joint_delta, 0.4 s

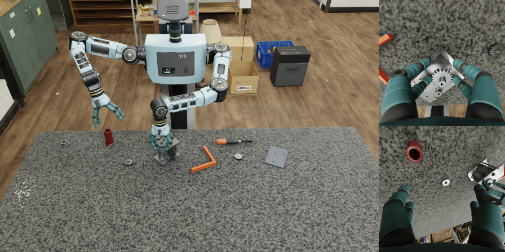R joints 29 108 -31 127 -69 60 114, 392 -331 204, 23 28 -93, -3 96 28, 112, tips 19 -66 131, 19 66 131, -19 66 131, -19 -66 131. L joints 78 -1 -85 69 74 -90 156, 483 -74 111, 5 0 -100, -7 -100 0, 39, tips 19 27 131, 19 -27 131, -19 -26 130, -19 29 131. Torso joints 660. Base. Camera 1597 44 1146, -77 1 -63, 2 100 0

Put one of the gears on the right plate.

R500501500501500500501500t500500500i500500500m500500500r500500500 L509504509509506488503503t500501500i500499500m500493501r500500501 B500500500
